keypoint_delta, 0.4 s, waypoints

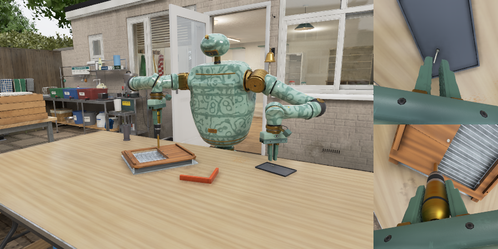R -160 242 1351, 0 100 0, -42 0 -91, 30. L 382 379 1128, 0 100 0, -99 0 -16, 12. Base. Camera 1182, 0 19 98, 100 2 0

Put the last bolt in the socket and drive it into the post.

R500504500493501490505501512 L500526499500500500500500499 B500500500
